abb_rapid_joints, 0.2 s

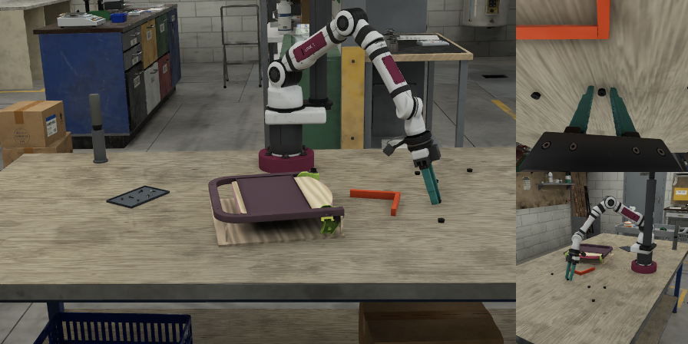R joints -45 52 90 14 26 -51, 340 391 14, 10 29 -95, -95 31 0, 30. Camera 2108 45 635, -95 -6 -29, -5 100 -3
MoveAbsJ [-45.4,52.4,90.2,14.3,26.2,-51.4], vmax, fine, tool0;
g_MoveTo 30.1;

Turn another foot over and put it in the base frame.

g_MoveTo 12.1;
